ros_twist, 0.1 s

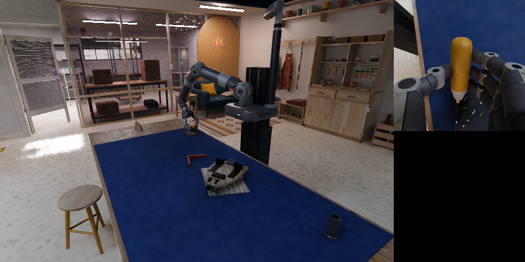R 253 -404 88, -7 64 -77, 91 -27 -32, 28, tips 0 -26 175, 30 26 178, 0 26 178, -30 25 177. Base. Camera 1134 1188 690, -47 -82 -33, -86 50 -2

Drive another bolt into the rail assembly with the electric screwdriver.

twist: {linear: {x: -0.007, y: -0.058, z: -0.002}, angular: {x: 0.00, y: 0.00, z: 0.00}}
gripper: {position: 0.013}
thumb: {thumb_x: 0.000, thumb_y: 0.000, thumb_z: 0.000}
index: {index_x: 0.000, index_y: 0.000, index_z: 0.000}
middle: {middle_x: 0.000, middle_y: 0.000, middle_z: 0.000}
ring: {ring_x: 0.000, ring_y: 0.000, ring_z: 0.000}
cmd_vel: {linear: {x: 0.000, y: 0.000}, angular: {z: 0.00}}
